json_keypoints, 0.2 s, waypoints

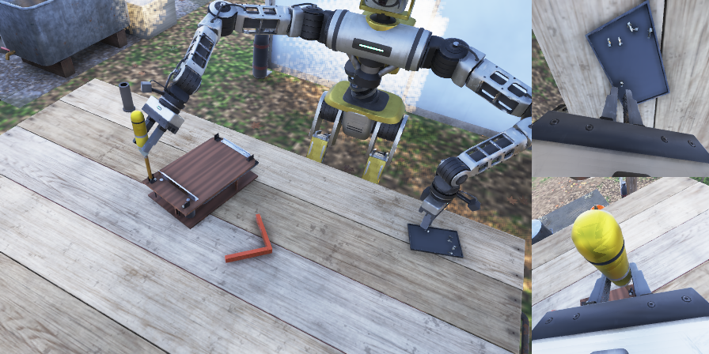R 668 -444 226, 72 -26 -64, -34 -94 0, 33. L 375 330 35, 0 1 -100, 94 -34 0, 11. Base. Camera 1273 182 921, -66 -28 -70, -44 90 6
{"right": {"points": [581.0, -412.9, 303.1, 676.8, -419.5, 226.2, 658.5, -469.4, 226.2]}, "left": {"points": [374.9, 328.3, 154.7, 390.2, 324.2, 34.7, 360.7, 334.8, 34.7]}, "base": [0.0, 0.0, 0.000]}

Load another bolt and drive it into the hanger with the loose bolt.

{"right": {"points": [579.5, -412.4, 302.9, 673.8, -423.5, 226.2, 658.8, -464.5, 226.1]}, "left": {"points": [374.7, 328.4, 154.7, 390.0, 324.3, 34.8, 360.5, 335.0, 34.7]}}
